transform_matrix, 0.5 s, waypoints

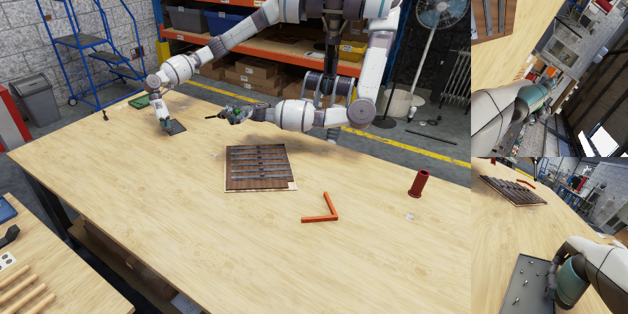R 568 -660 8, -4 6 -100, 73 69 2, 0, tips 24 49 133, 28 65 135, 9 54 84. L 636 -256 297, 43 -38 82, -89 -3 45, 0, tips 85 -117 98, 31 -55 96, 7 -49 87. Base. Camera 1591 313 844, -70 -39 -60, -47 88 -3
right matrix: -0.686 0.726 -0.036 0.568 0.724 0.687 0.061 -0.660 0.069 0.015 -0.997 0.008; gripper: 0.000; thumb: 0.024 0.049 0.133; index: 0.028 0.065 0.135; middle: 0.009 0.054 0.084
left matrix: 0.141 -0.894 0.425 0.636 0.924 -0.034 -0.380 -0.256 0.354 0.447 0.822 0.297; gripper: 0.000; thumb: 0.085 -0.117 0.098; index: 0.031 -0.055 0.096; middle: 0.007 -0.049 0.087
base: 0.000 0.000 0.000

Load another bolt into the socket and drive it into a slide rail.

right matrix: -0.686 0.726 -0.036 0.567 0.724 0.687 0.060 -0.661 0.068 0.015 -0.998 0.016; thumb: 0.024 0.051 0.133; index: 0.029 0.063 0.134; middle: 0.009 0.054 0.083
left matrix: 0.142 -0.893 0.428 0.636 0.925 -0.034 -0.378 -0.256 0.352 0.450 0.821 0.298; thumb: 0.083 -0.117 0.098; index: 0.031 -0.055 0.092; middle: 0.007 -0.050 0.083
